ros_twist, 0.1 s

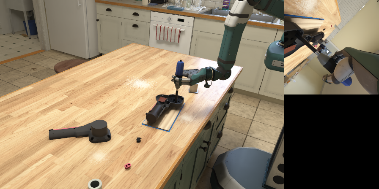R 489 420 182, 98 18 0, -18 98 -2, 44, tips 15 17 125, 24 76 125, 6 76 125. Base. Camera 85 1429 653, 44 -76 -47, -85 -52 4

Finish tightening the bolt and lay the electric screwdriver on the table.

twist: {linear: {x: -0.045, y: -0.003, z: -0.005}, angular: {x: 0.00, y: 0.00, z: 0.03}}
gripper: {position: 0.043}
thumb: {thumb_x: 0.000, thumb_y: 0.000, thumb_z: 0.000}
index: {index_x: 0.000, index_y: 0.000, index_z: 0.000}
middle: {middle_x: 0.000, middle_y: 0.000, middle_z: 0.000}
cmd_vel: {linear: {x: 0.000, y: 0.000}, angular: {z: 0.00}}
